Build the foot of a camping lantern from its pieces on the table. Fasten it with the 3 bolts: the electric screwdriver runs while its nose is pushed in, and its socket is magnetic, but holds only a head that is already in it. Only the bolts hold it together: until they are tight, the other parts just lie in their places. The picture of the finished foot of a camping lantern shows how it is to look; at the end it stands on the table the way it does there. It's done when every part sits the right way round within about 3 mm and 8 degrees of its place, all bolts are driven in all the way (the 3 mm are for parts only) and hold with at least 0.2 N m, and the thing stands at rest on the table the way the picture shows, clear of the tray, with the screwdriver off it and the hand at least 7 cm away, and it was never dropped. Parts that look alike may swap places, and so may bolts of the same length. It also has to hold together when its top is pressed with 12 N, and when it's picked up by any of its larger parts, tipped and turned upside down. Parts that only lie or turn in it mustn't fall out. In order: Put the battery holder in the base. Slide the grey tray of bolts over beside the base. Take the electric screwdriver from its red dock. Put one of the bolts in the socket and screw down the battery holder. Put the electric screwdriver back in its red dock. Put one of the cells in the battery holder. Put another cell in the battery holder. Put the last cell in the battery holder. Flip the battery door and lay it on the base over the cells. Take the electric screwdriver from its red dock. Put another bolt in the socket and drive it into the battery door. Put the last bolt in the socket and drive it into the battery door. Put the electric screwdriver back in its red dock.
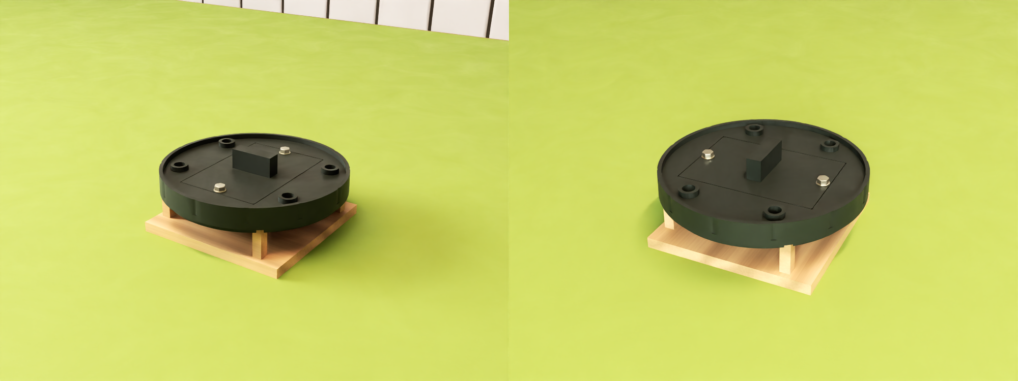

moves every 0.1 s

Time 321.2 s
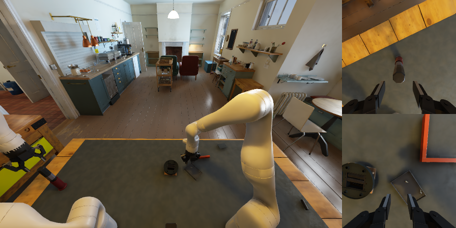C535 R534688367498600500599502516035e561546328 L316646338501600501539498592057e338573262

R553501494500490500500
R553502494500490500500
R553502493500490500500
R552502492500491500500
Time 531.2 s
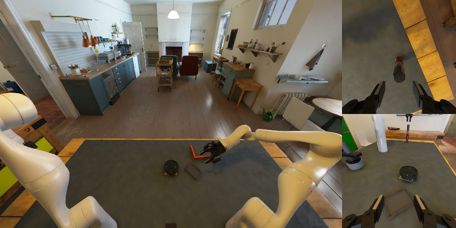C535 R554676368419553476472500596060e666598332 L316646337500600501408499540057e387542313

hold
hold
hold
hold
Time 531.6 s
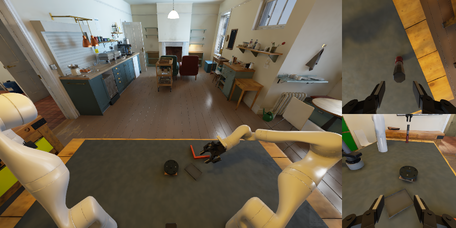C535 R554676368419553476472500596060e666598332 L316646337500600501408499540057e387542313

hold
hold
hold
hold
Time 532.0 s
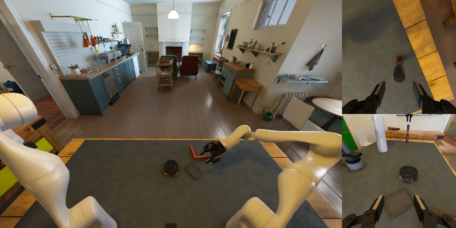C535 R554676368419553476472500596060e666598332 L316646337500600501408499540057e387542313

done
